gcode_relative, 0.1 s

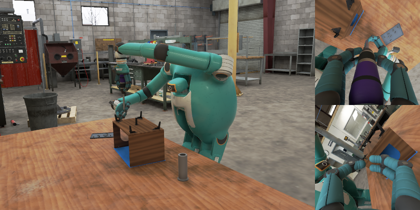R 399 -192 939, 17 99 0, 60 -10 -79, 7, tips 0 -12 130, 12 12 131, -12 12 131. L 404 -197 1080, -1 -1 -100, 42 -91 0, 21, tips 0 20 144, 12 -19 146, -12 -18 146. Base. Camera 1099 1338 1319, -51 -84 -20, -85 52 -3

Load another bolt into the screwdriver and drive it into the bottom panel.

T1 G91 G1 X0.0 Y0.0 Z0.0 A0.0 B0.0 C0.0 S6.9
T2 G91 G1 X0.2 Y0.0 Z6.5 A0.0 B0.0 C0.0 S6.7
